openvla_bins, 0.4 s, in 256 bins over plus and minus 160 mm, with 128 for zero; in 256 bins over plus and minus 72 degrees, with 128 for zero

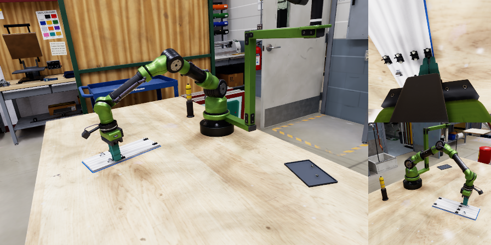R -274 140 1022, 13 92 37, 64 21 -74, 6. Camera 473, -8 -94 -33

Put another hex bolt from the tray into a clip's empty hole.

128 128 128 128 128 128 57
